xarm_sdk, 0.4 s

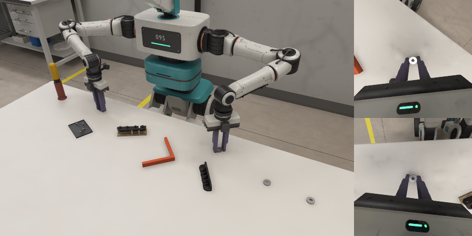R 342 -255 15, 0 -1 -100, 19 98 -1, 26. L 350 386 12, 0 0 -100, -64 76 0, 26. Base. Camera 1188 650 799, -71 -39 -59, -47 88 -2
right.set_servo_cartesian([341.5, -254.6, 14.6, -179.7, 0.0, 169.0])
right.set_gripper_position(173)
left.set_servo_cartesian([349.8, 386.1, 12.1, 180.0, -0.2, -139.8])
left.set_gripper_position(174)
base.move(0.0, 0.0, 0.0)

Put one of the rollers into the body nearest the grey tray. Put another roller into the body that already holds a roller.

right.set_servo_cartesian([352.1, -232.1, 68.8, -179.8, 2.4, 166.3])
right.set_gripper_position(103)
left.set_servo_cartesian([349.9, 385.9, 12.0, 180.1, -0.2, -139.9])
left.set_gripper_position(109)
